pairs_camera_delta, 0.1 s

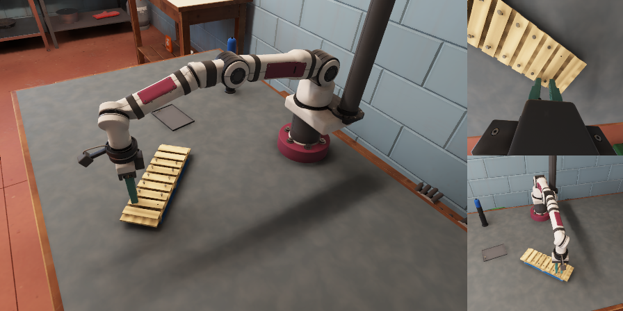R -259 103 826, -4 75 66, 31 64 -71, 16. Camera 685, 4 -75 -66

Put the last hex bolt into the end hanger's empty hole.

position x=-6 y=-18 z=-1 rotation rx=+0.2 ry=-3.4 rz=-3.0
